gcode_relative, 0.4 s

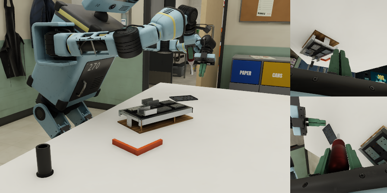R 553 100 302, -1 56 -83, 33 -78 -53, 34. L 580 277 177, 0 -62 -78, 100 -1 0, 2. Base. Camera 851 -1163 422, -37 89 -25, 92 39 2

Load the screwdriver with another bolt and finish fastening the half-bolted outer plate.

T1 G91 G1 X23.1 Y54.5 Z-11.2 A6.1 B0.0 C0.0 S0.5
T2 G91 G1 X0.0 Y0.0 Z0.0 A0.0 B0.0 C0.0 S0.0
